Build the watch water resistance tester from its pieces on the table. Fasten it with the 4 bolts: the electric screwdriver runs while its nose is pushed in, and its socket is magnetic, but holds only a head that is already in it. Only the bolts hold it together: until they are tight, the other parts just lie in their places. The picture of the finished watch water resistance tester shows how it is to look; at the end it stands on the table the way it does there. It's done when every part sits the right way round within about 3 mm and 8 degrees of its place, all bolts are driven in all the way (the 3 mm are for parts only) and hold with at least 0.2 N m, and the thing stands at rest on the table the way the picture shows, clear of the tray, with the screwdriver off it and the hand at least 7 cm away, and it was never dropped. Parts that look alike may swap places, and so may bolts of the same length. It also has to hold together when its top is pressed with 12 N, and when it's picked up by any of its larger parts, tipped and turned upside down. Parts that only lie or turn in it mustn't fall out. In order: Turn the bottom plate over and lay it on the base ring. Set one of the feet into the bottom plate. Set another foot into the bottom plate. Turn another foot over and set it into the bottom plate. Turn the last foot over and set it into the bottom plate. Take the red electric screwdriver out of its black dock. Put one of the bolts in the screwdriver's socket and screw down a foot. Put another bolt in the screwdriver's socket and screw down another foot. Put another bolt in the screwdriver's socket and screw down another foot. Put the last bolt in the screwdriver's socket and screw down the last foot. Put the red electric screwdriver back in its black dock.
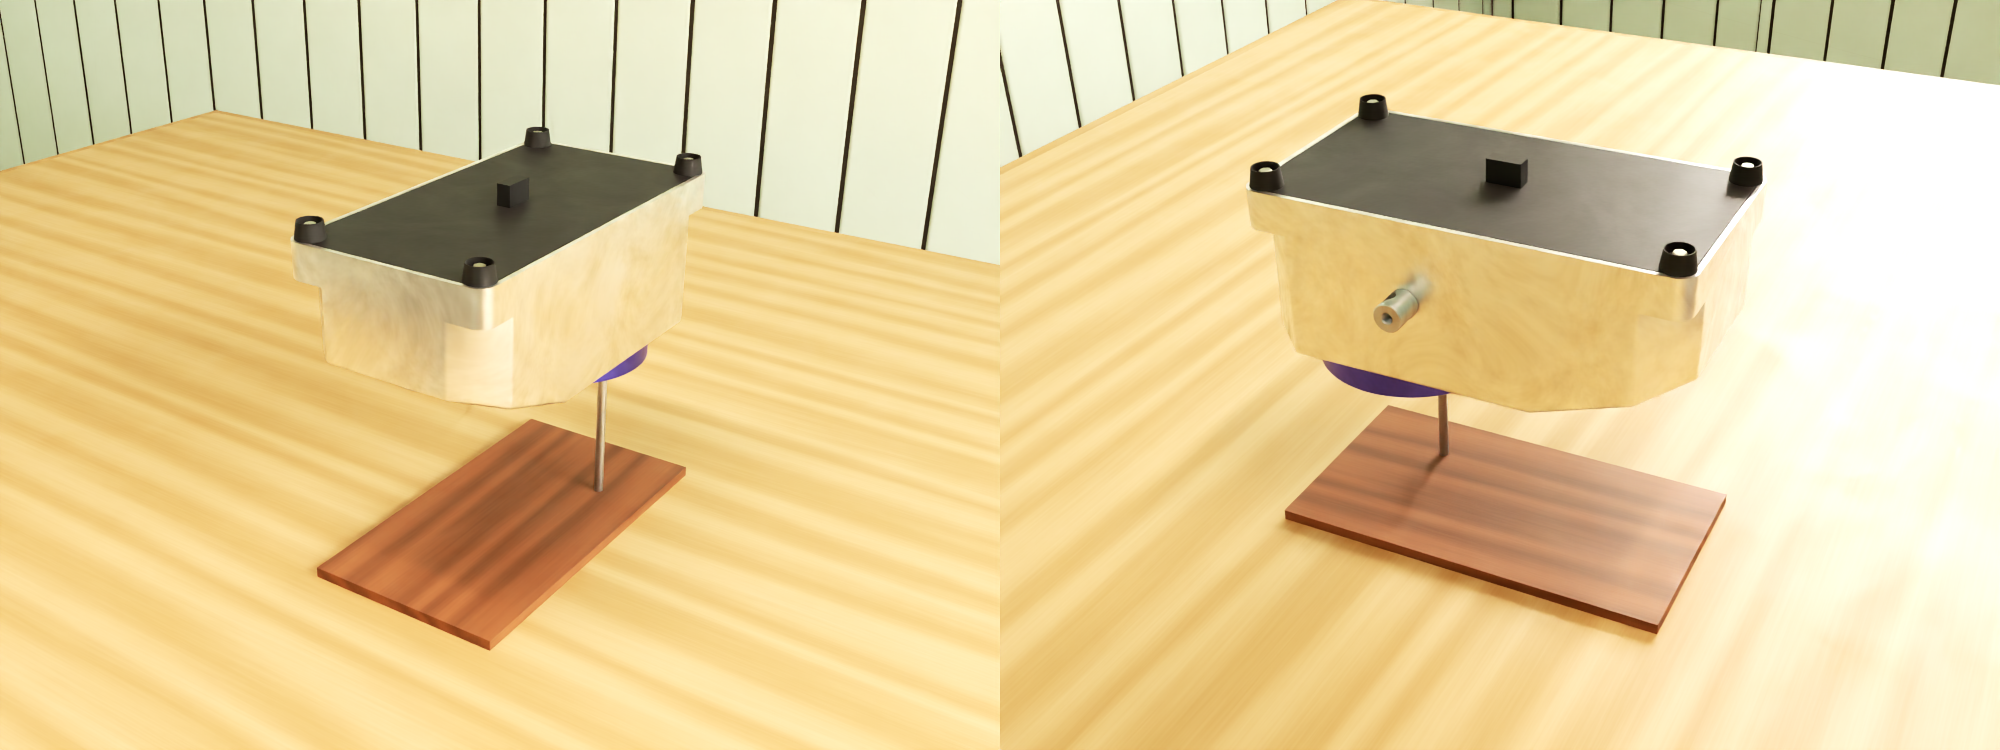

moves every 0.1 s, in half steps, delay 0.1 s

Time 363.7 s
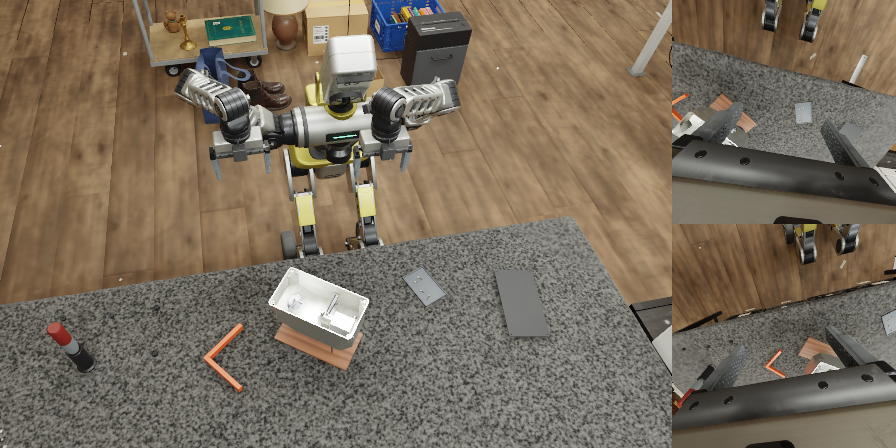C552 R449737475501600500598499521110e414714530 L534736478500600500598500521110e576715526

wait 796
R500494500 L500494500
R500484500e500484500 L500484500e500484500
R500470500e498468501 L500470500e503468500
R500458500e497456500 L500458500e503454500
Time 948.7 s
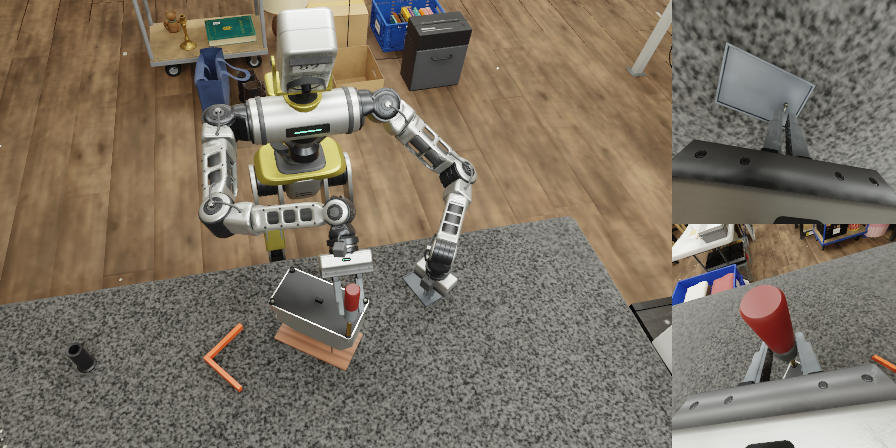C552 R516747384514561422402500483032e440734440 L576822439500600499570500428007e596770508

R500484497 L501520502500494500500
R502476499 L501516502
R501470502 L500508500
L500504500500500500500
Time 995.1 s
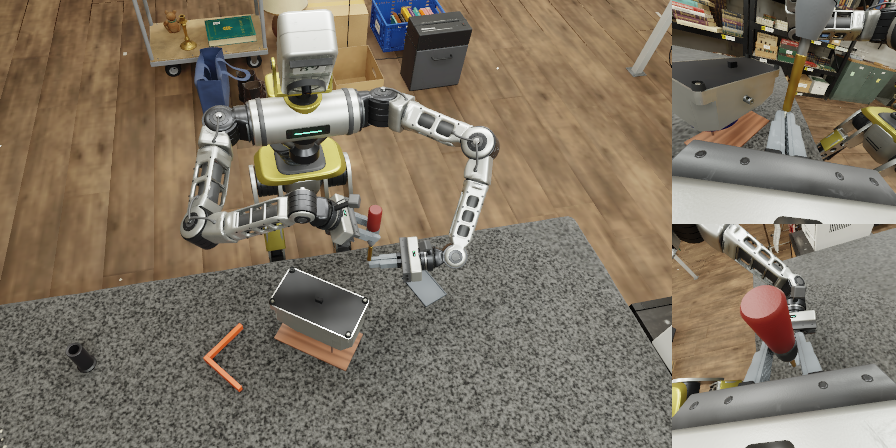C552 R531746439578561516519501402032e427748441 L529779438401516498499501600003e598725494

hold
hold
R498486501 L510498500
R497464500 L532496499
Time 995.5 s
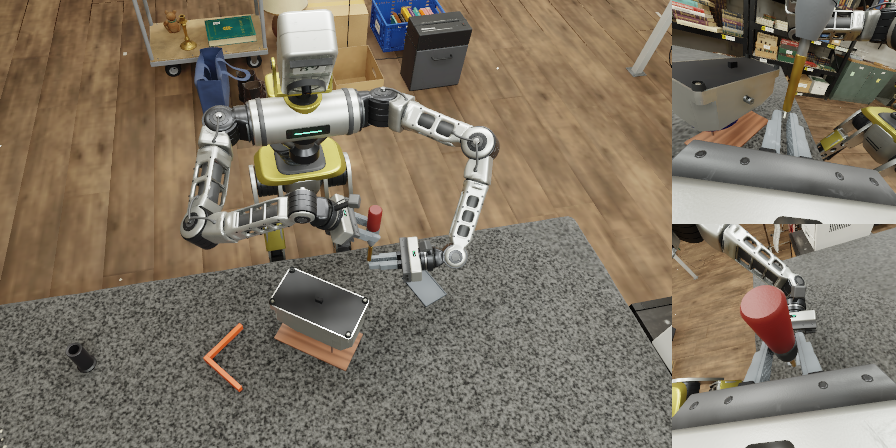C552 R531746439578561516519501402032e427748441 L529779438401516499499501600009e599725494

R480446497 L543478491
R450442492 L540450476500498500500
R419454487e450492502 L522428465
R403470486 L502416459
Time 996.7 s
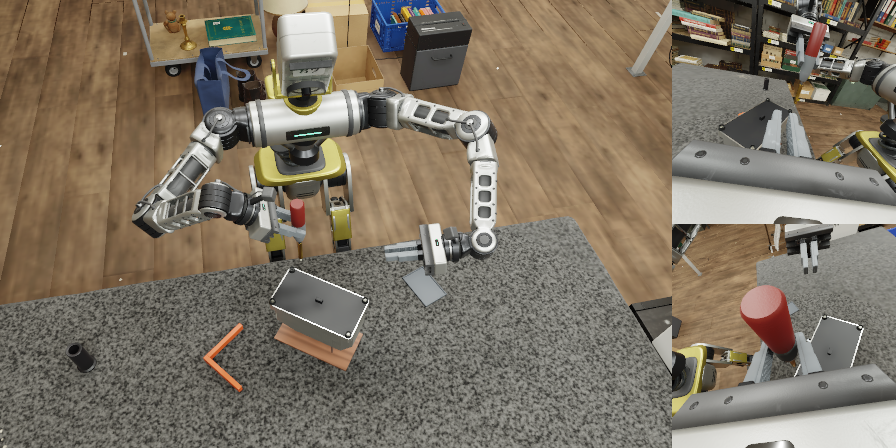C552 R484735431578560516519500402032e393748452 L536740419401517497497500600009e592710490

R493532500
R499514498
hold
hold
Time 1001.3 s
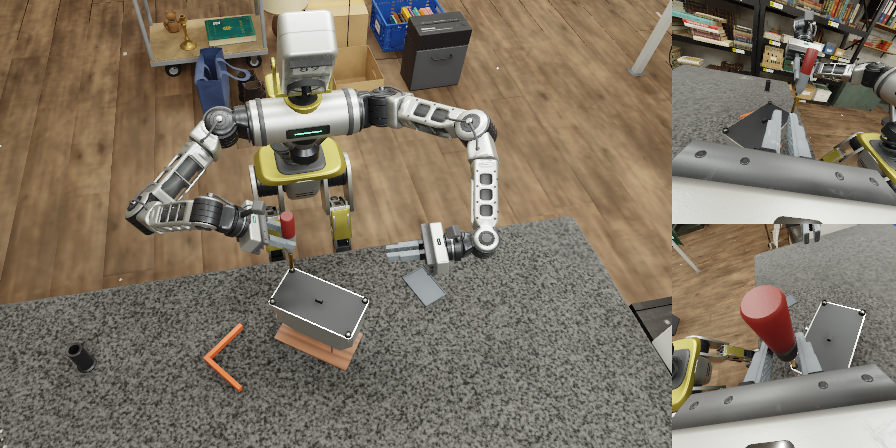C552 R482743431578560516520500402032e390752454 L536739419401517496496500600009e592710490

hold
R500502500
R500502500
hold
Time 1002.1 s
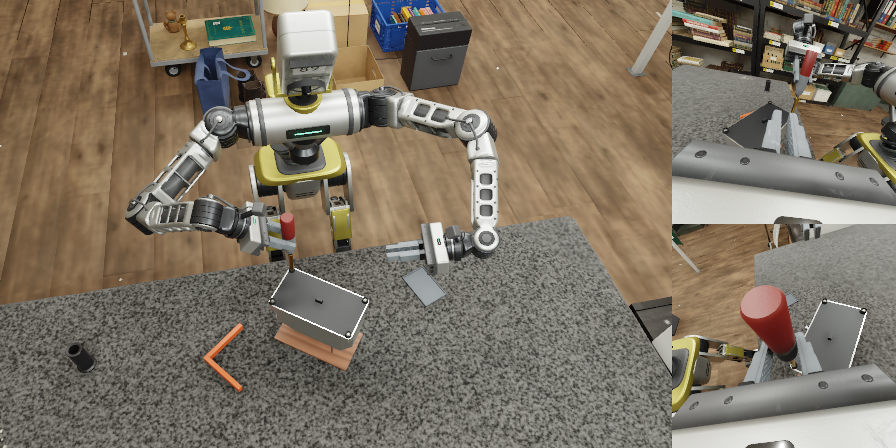C552 R481744431578560515519500402032e389753455 L536739419401517496496500600009e592710490

hold
hold
R500498500
R500500500
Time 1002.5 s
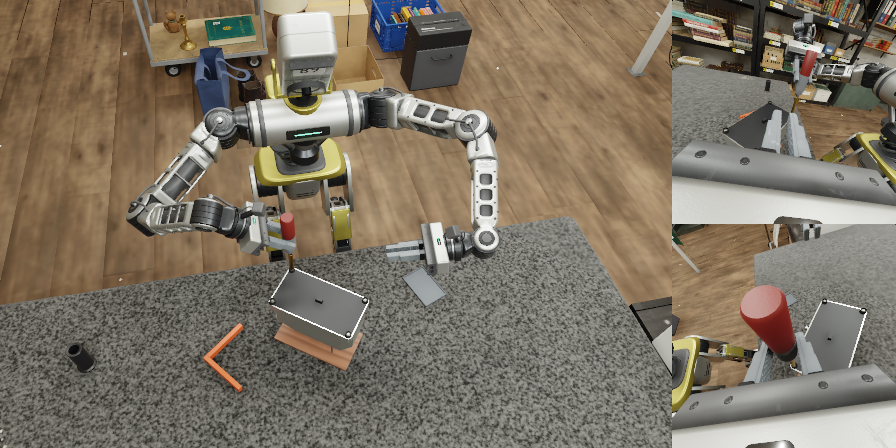C552 R481744431578561515519500402032e390753454 L536739419401517496496500600009e591710490

R500506500
R500512500
R500518500
R500518500
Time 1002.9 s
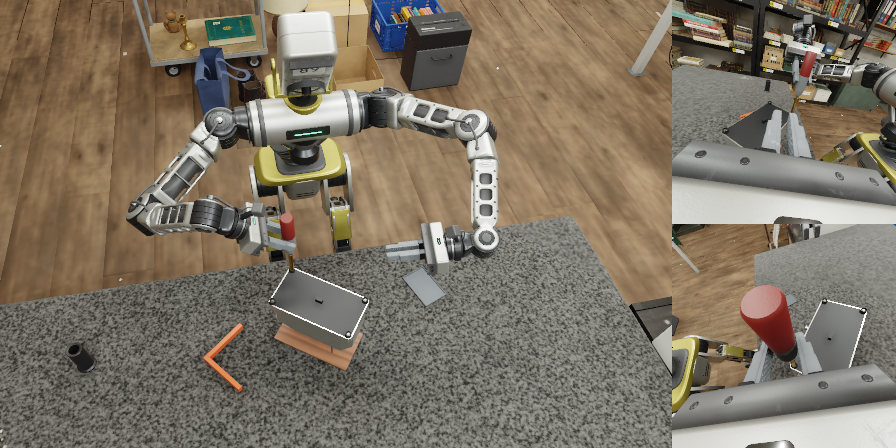C552 R481745431579560515519500402032e389754455 L536739419401517496496500600009e591710490

R500512500
R502510499
hold
hold
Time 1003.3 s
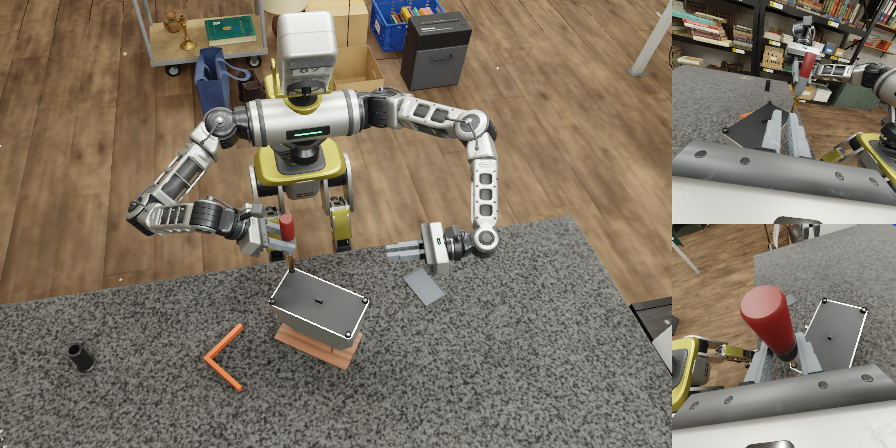C552 R481746430579560515519500402032e389754455 L536739419401517496496500600009e591710490

hold
hold
hold
R500512500
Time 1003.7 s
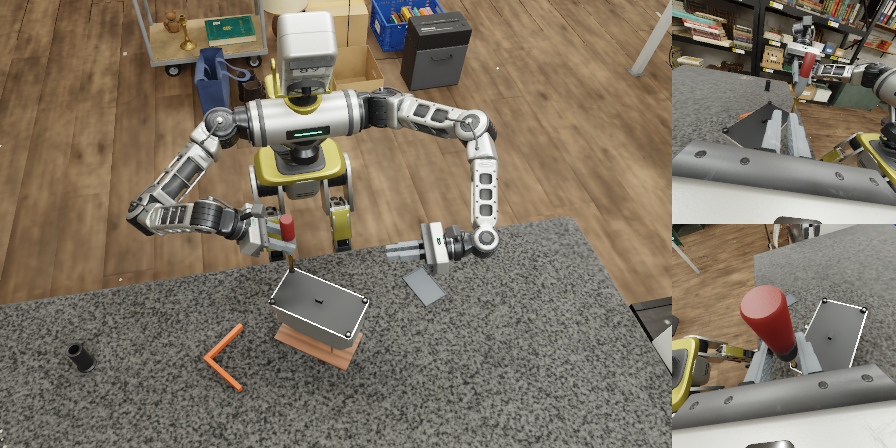C552 R481746430579560515519500402032e389754455 L536739419401517496496500600009e591710490

hold
hold
hold
hold
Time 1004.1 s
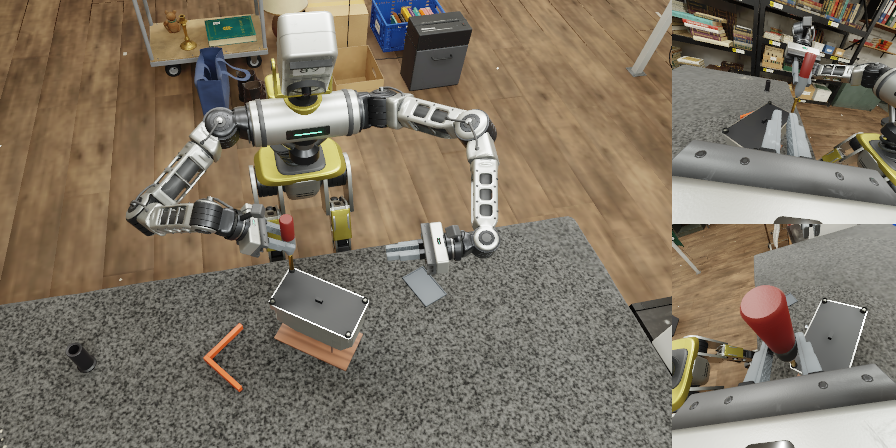C552 R481746431579560515519500402032e389754455 L536739419401517496496500600009e591710490

hold
hold
R502512499
hold
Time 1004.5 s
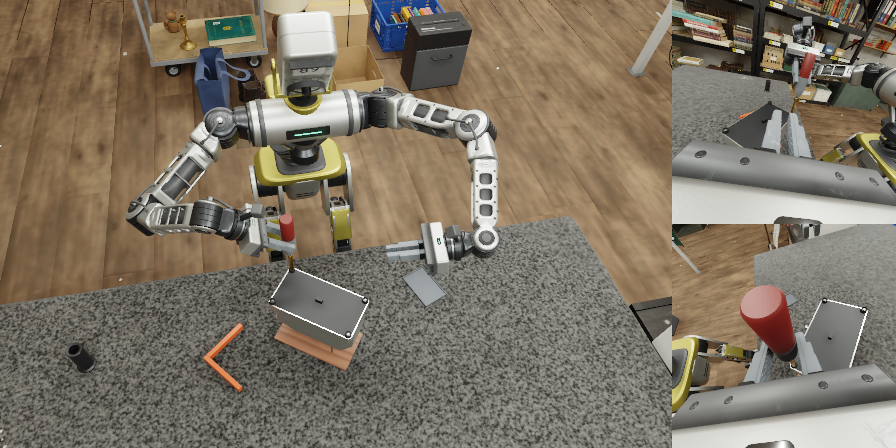C552 R481746431579560515519500402032e389754455 L536739419401517496496500600009e591710490

hold
hold
hold
hold
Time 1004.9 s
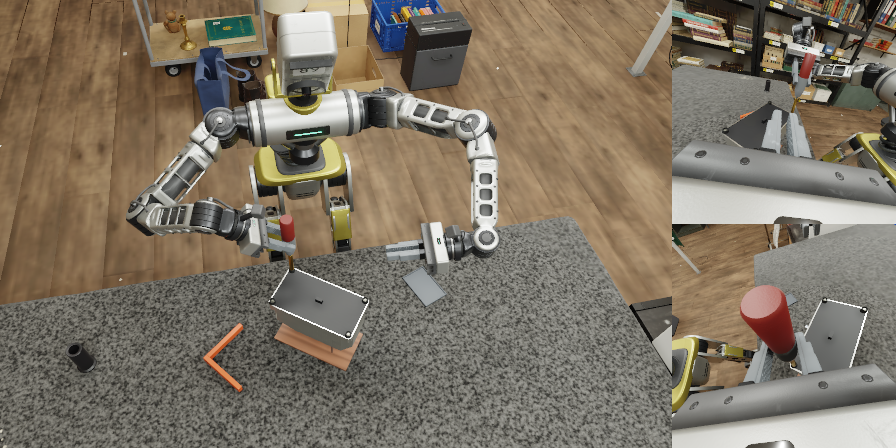C552 R481746430579560515519500402032e389754455 L536739419401517496496500600009e591710490

hold
hold
hold
R502512499
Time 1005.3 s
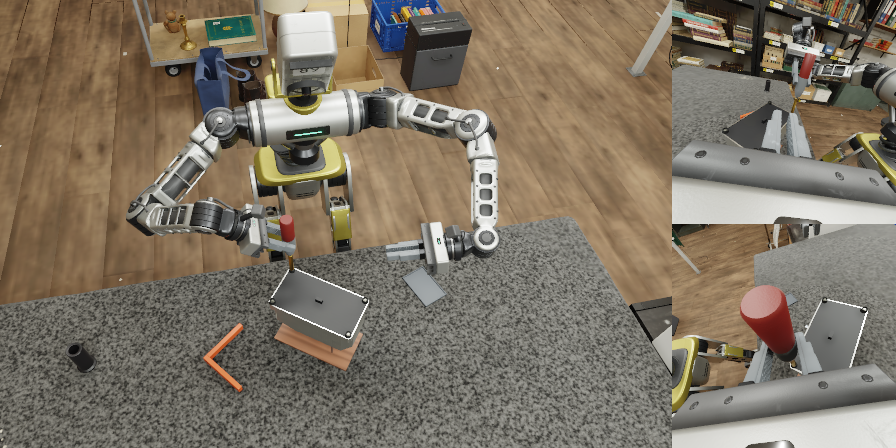C552 R481746430579560515519500402032e389755455 L536739419401517496496500600009e591710490

hold
hold
hold
hold
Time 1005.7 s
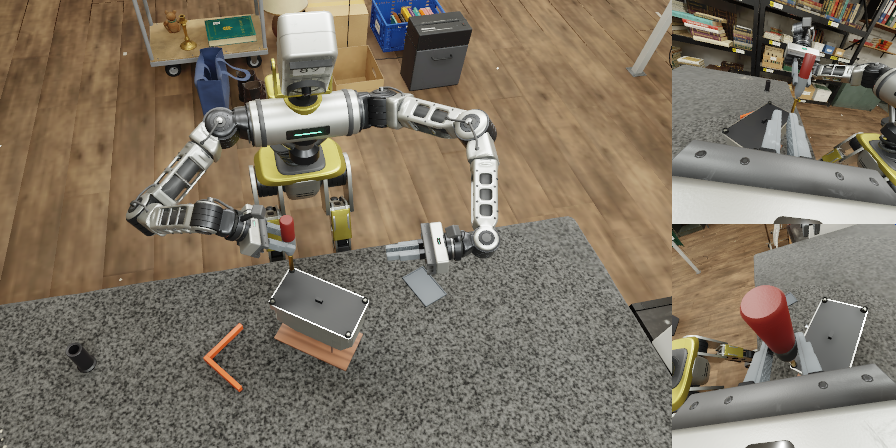C552 R481746430579560516519500402032e389755455 L536739419401517496496500600009e591710490

hold
hold
hold
R500512500
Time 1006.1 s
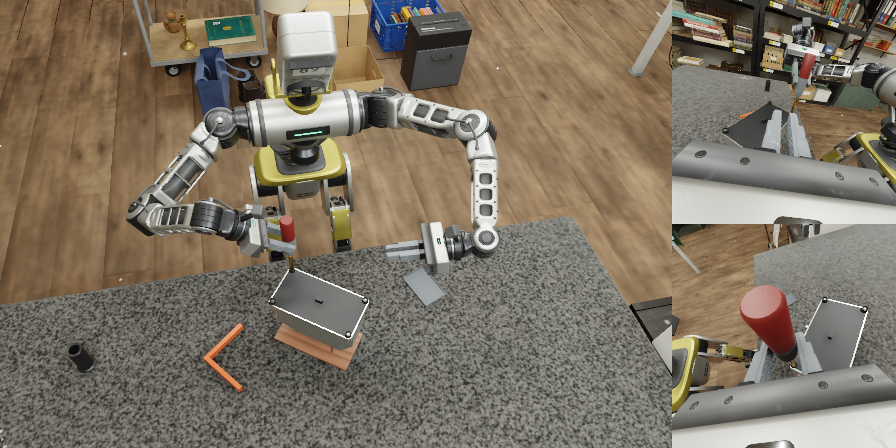C552 R481746430579560516519500402032e389755455 L536739419401517496496500600009e591710490

hold
hold
hold
hold
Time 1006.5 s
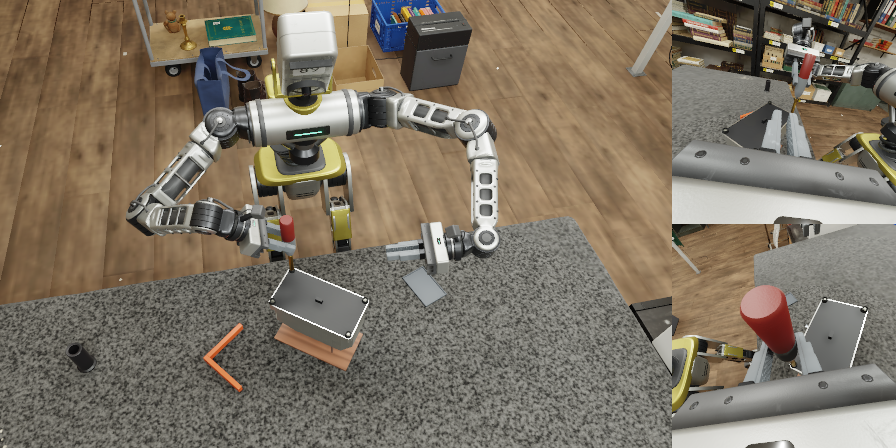C552 R481746431579560515519500402032e389755455 L536739419401517496496500600009e591710490

hold
hold
hold
R502512499
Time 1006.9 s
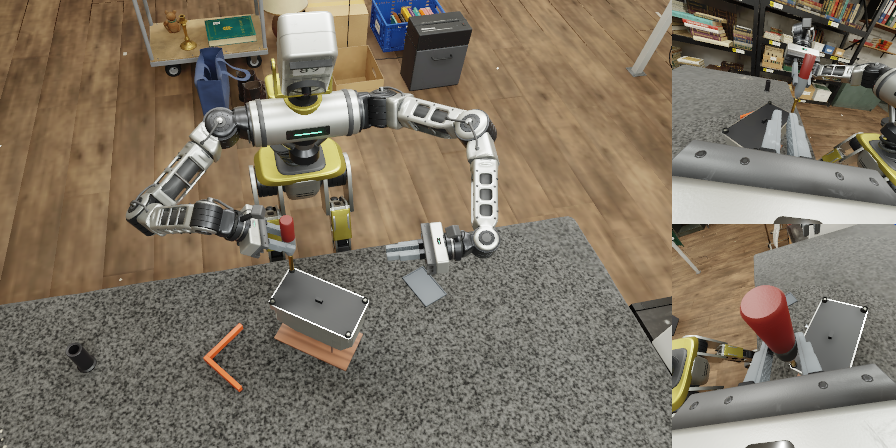C552 R481747431579560515519500402032e389755455 L536739419401517496496500600009e591710490

hold
hold
hold
hold
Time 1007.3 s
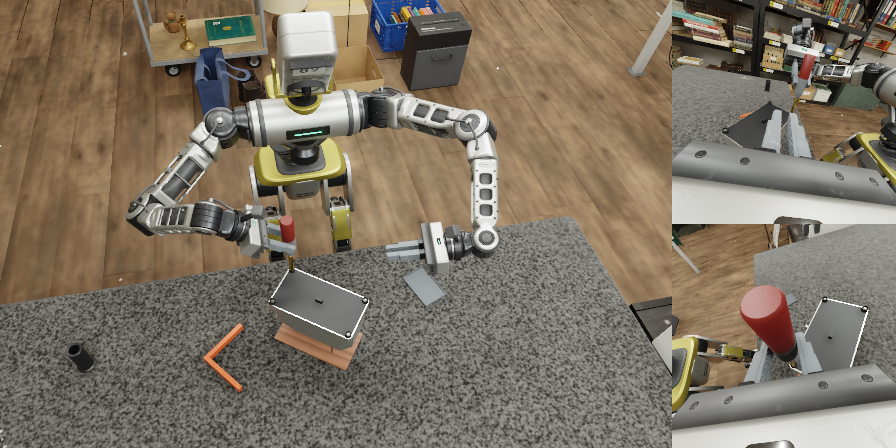C552 R481747430579560515519500402032e389755455 L536739419401517496496500600009e591710490

hold
hold
hold
hold
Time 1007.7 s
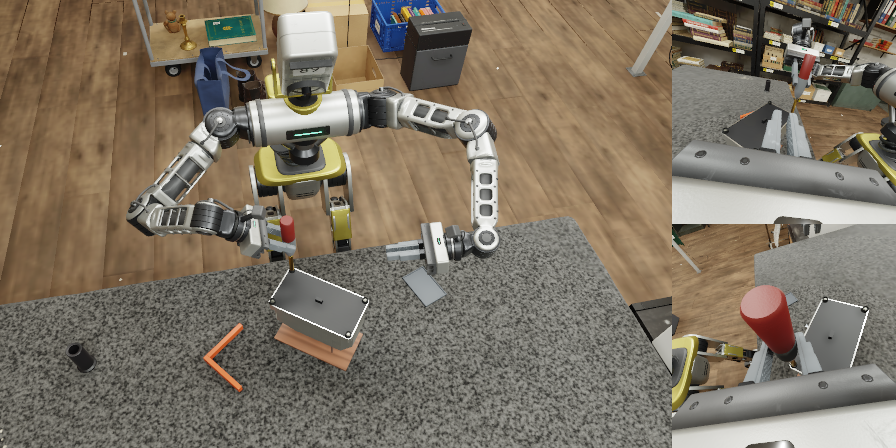C552 R481747430579560516520500402032e389755455 L536739419401517496496500600009e591710490

hold
hold
hold
hold
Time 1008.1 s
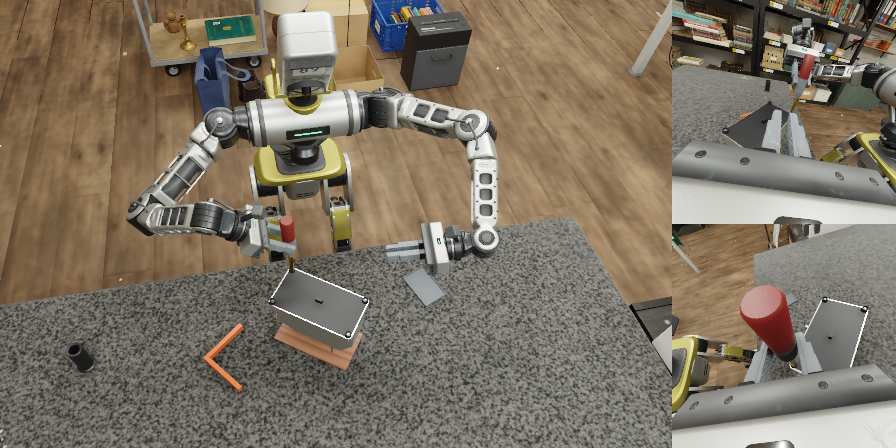C552 R481747430579560515520500402032e389755455 L536739419401517496496500600009e591710490

hold
hold
hold
hold
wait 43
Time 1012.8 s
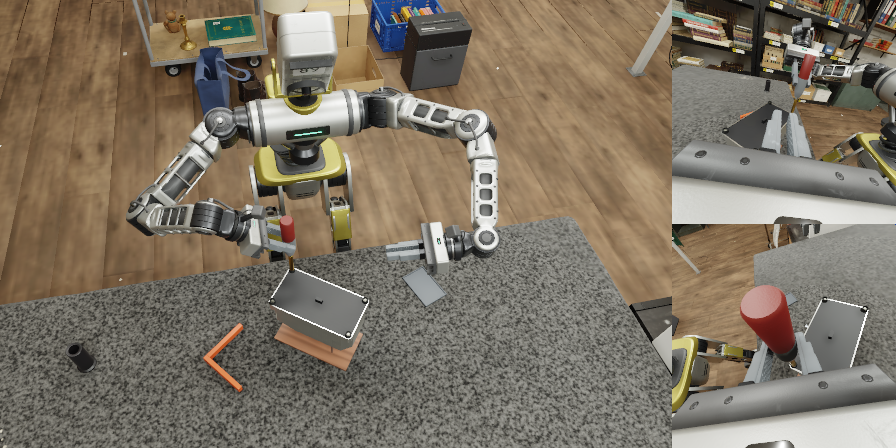C552 R481747430579560515519500402032e389755455 L536739419401517496496500600009e591710490

hold
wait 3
R500508500
R500502500
R500492500
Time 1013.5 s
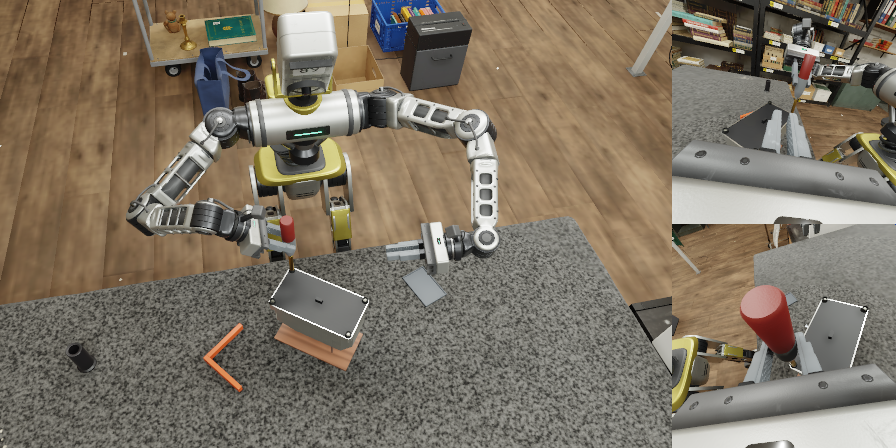C552 R481746430579560515519500402032e389755455 L536739419401517496496500600009e591710490

R500482500
R497468500
R492454499
R471460491500504500500
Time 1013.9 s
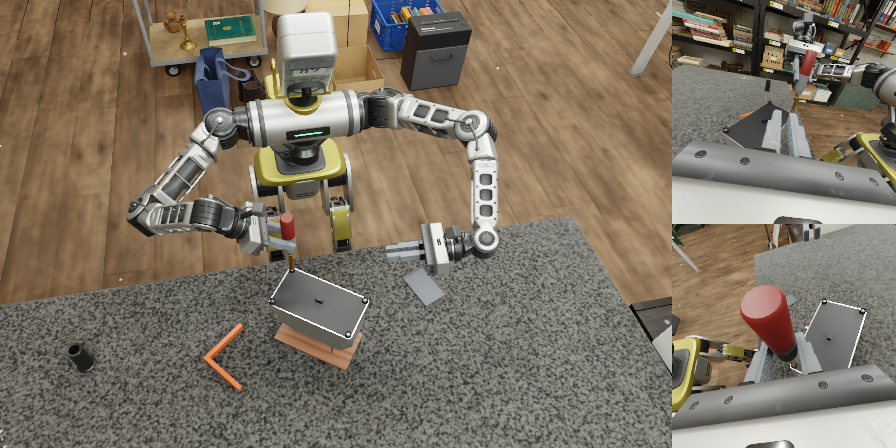C552 R481742430578561516520500402032e391751453 L536739419401517496496500600009e591710490

R439474480500510500500
R413490471499518498500
R406502469499524498500 L498500501
R408510468500526500500
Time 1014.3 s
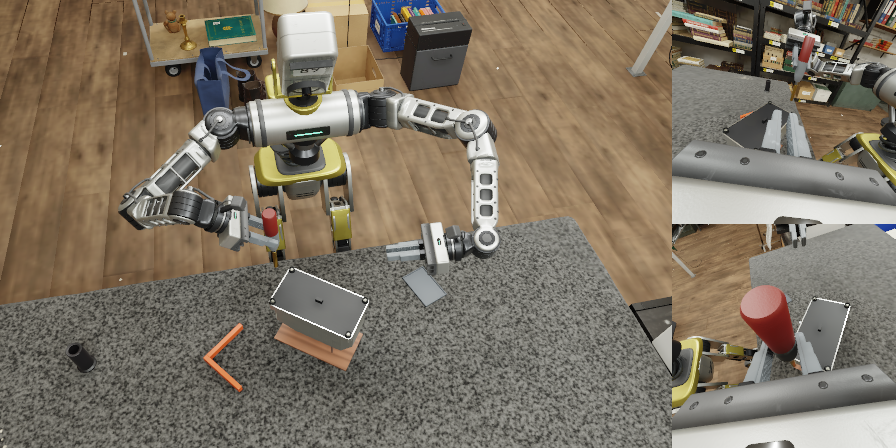C552 R467737426579560508510500400032e380749461 L536739419401517496496500600009e591710490

R407512466501528502500
R406512464500528500500
R407514466500528500500
R407516466500528500500
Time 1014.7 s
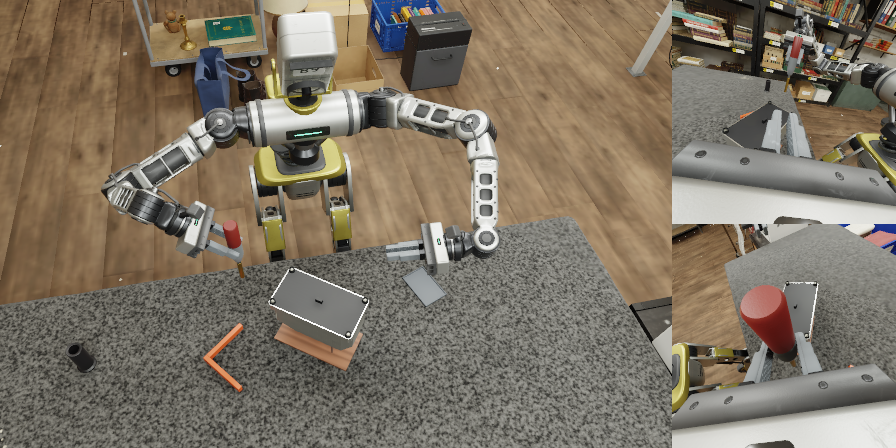C552 R447740418579560491489500401032e369746474 L536739419401517496496500600009e591710490

R405514467500528500500
R404514466500528500500
R407516466500528500500
R407518466500528500500
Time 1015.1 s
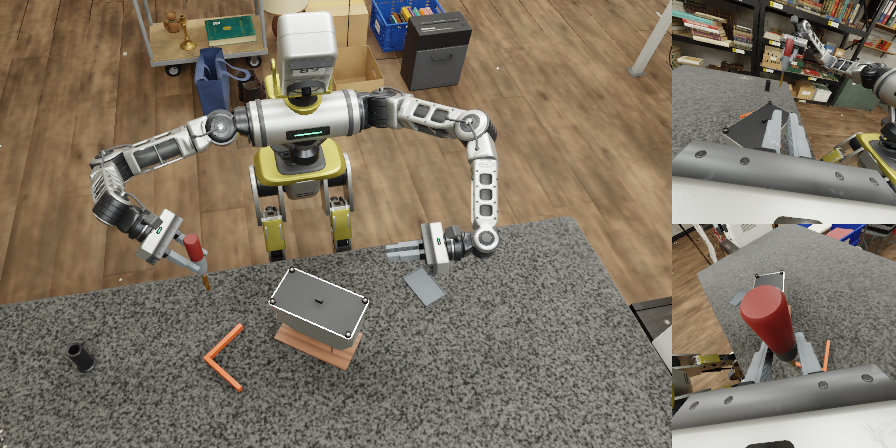C552 R427743411576560475469500405032e361739488 L536739419401517496496500600009e591710490

R408518468500528500500
R406518469500530500500
R406518469501530502500
R405520467501528502500
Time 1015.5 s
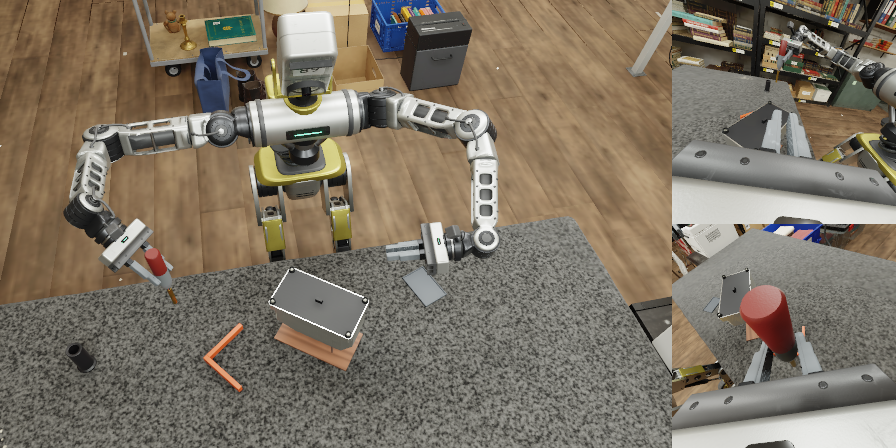C552 R407748403569560459449500414032e358727497 L536739419401517496496500600009e591710490

R405522467500528500500
R403522468498528501500
R405520470498528501500
R405522470500528500500
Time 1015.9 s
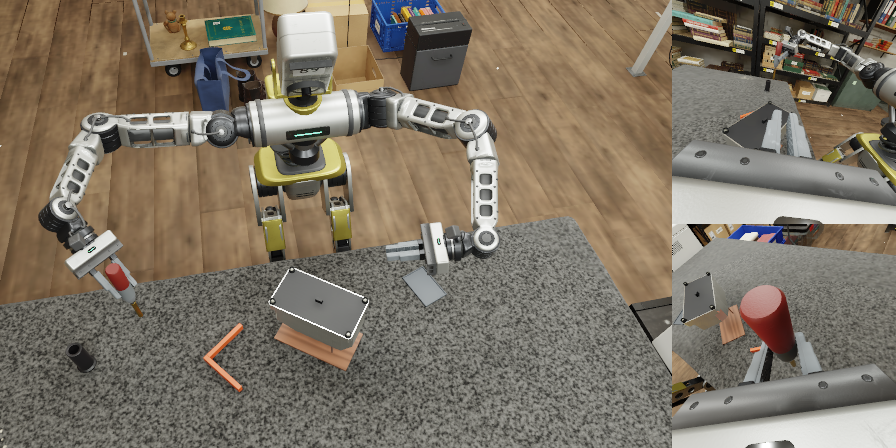C552 R386752396559560446432500426032e358725498 L536739419401517496496500600009e591710490

R406524469500530500500
R406524469500530500500
R406526469500528500500
R407530470500526500500
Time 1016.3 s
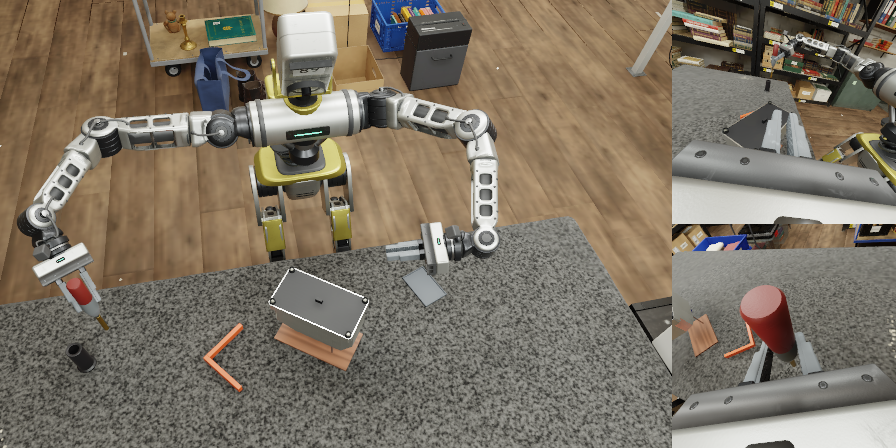C552 R365758390546560435418500442032e359730495 L536739419401517496496500600009e592710490

R413536471500522500500
R431540476498516501500
R457548484500508500500
R478550494500504500500
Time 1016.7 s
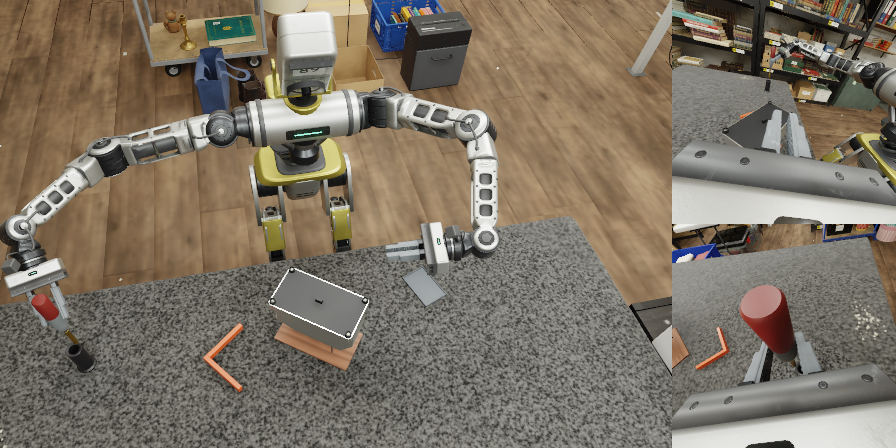C552 R349767384537560429411500454032e361741487 L535739419401517496496500600009e591710490

R492552499
R498556501
R502558499
R500558500
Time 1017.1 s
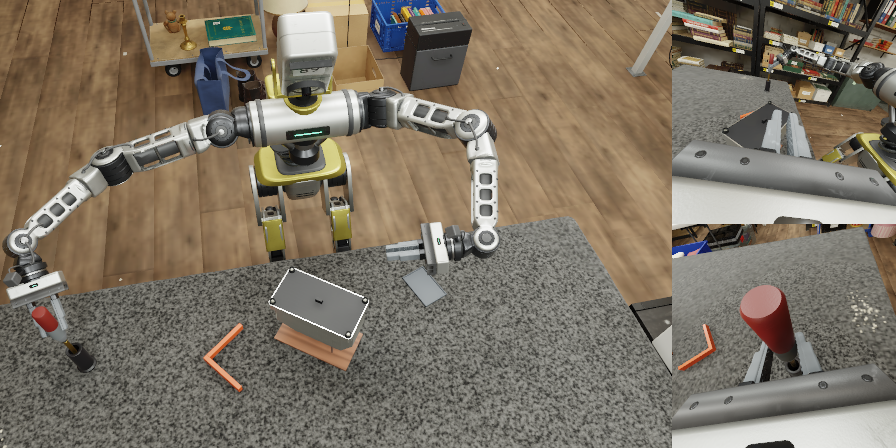C552 R347779384536560429411501455032e362745487 L536739419401517496496500600009e592710490

R501556502
R501550502
R500540500
R500526500
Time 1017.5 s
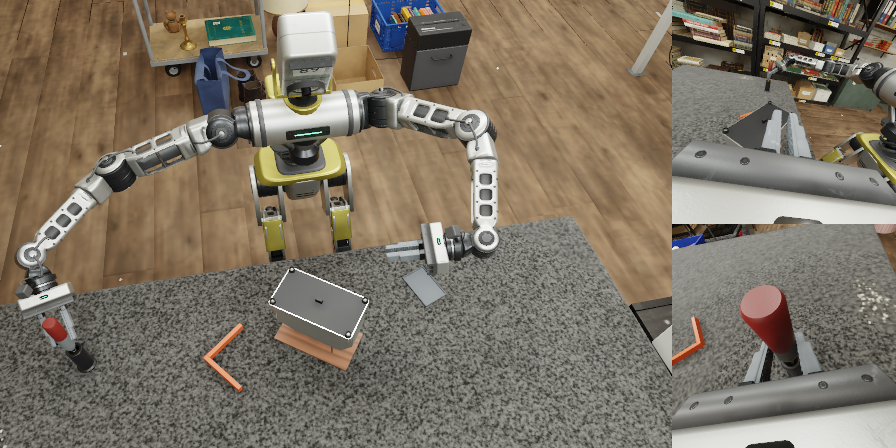C552 R347791384536560429411501455032e364750485 L536739419401517496496500600009e591710490

hold
hold
hold
hold
hold
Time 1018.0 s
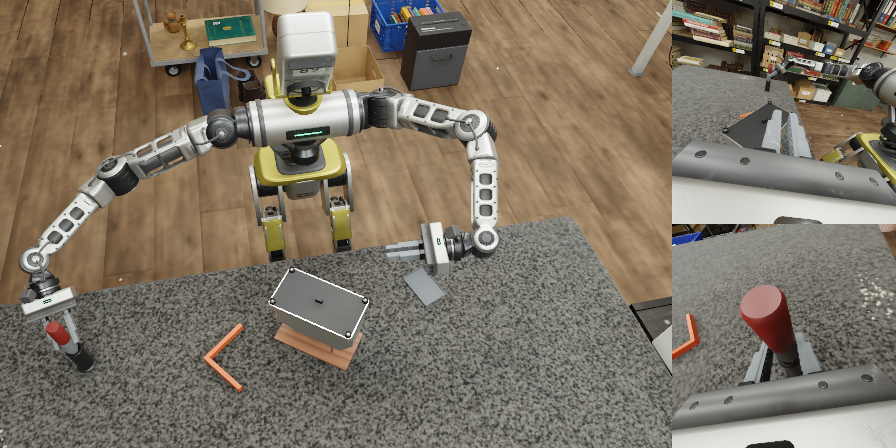C552 R347793384536560429411501455032e364751485 L536739419401517496496500600009e591710490

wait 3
R500502500
R500506500498500501500
R500508500
R500496500500500500500
hold
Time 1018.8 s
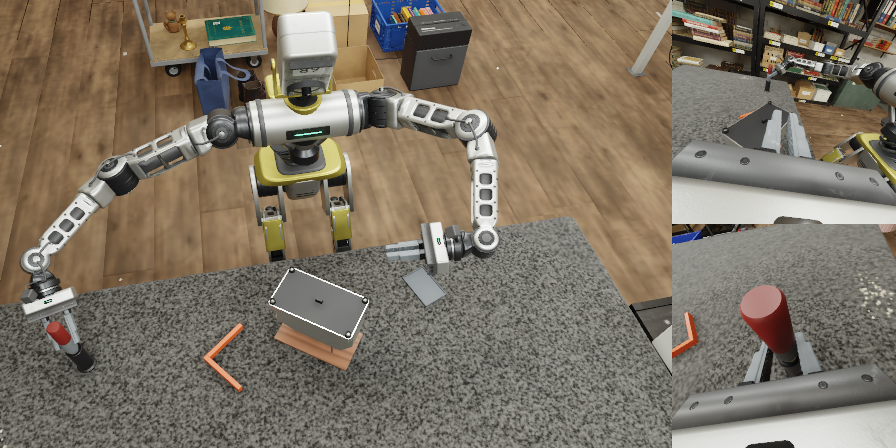C552 R347794384536560429410500455032e364751485 L536739419401517496496500600009e591710490

hold
hold
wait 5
R500500500500500500524
hold
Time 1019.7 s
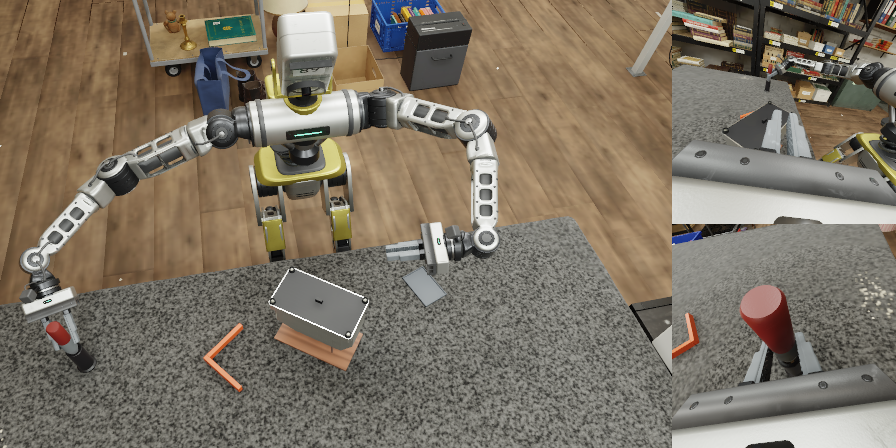C552 R347793384536561429411500455032e364751485 L536739419401517496496500600009e591710490

hold
hold
R497496507
R492486516
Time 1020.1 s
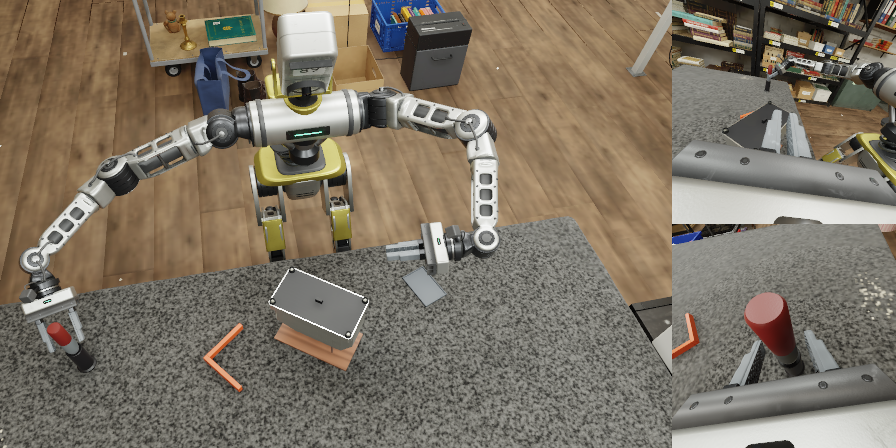C552 R347793384536560429411500455056e364750486 L536739419401517496496500600009e591710490

R485476528
R483470534
R481468538
R484468536
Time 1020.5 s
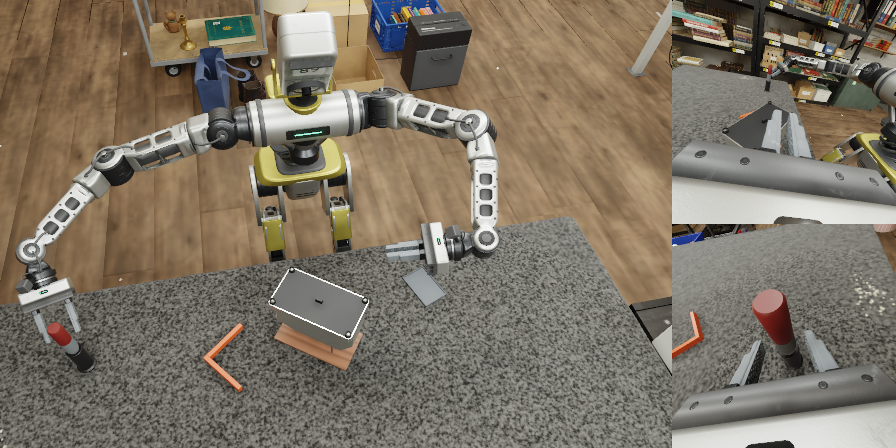C552 R343788390535560429410500456056e360741492 L536739419401517496496500600009e591710490

R489476525
R497488512
hold
hold
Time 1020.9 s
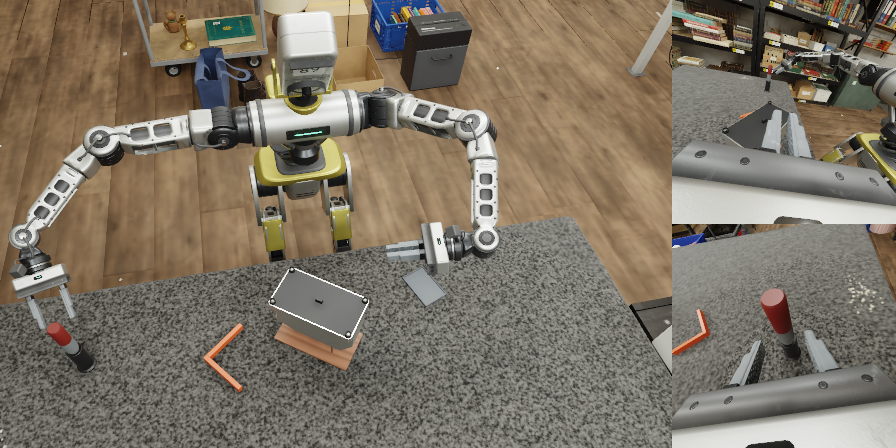C552 R342784395535561429410500456056e359731493 L536739419401517496496500600009e591710490

hold
hold
hold
hold
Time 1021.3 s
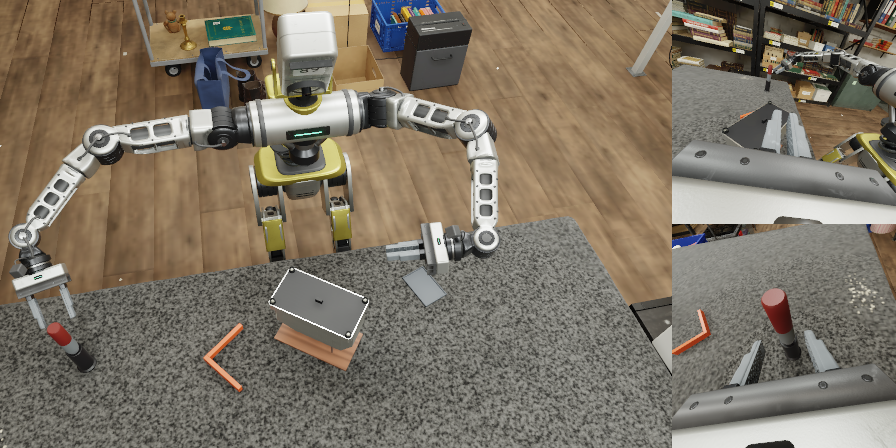C552 R342784395536560429410500455056e359731493 L536739419401517496496500600009e591710490

hold
hold
hold
hold
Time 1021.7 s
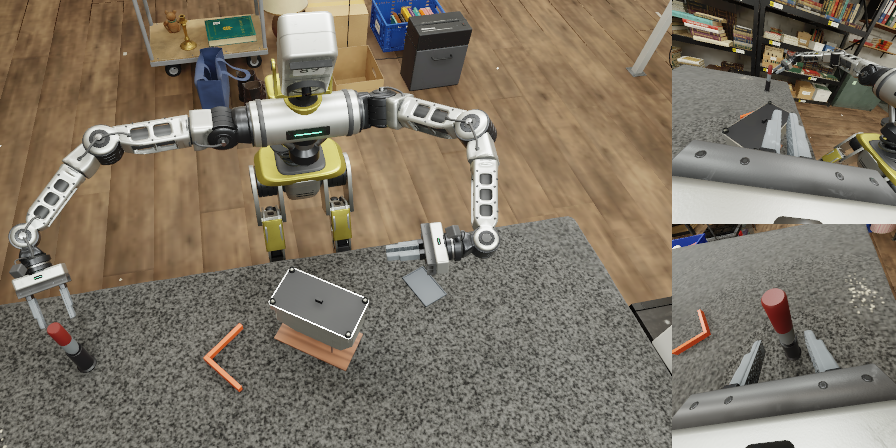C552 R342784395536560429410500455056e359731493 L536739419401517496496500600009e591710490

done
